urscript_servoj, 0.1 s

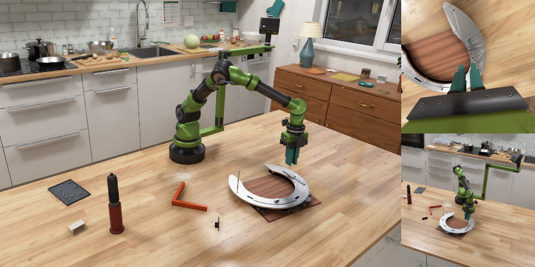R joints 6 39 45 89 -55 74 43, 434 193 112, 6 -3 -100, 26 97 -2, 15. Camera 1101 -796 747, -71 56 -42, 61 79 3
servoj([0.0978, 0.6825, 0.7891, 1.5619, -0.9528, 1.2966, 0.7451])
rq_move(215)

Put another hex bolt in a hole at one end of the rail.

servoj([0.1695, 0.5393, 0.8072, 1.6479, -0.9147, 1.2986, 0.8558])
rq_move(229)
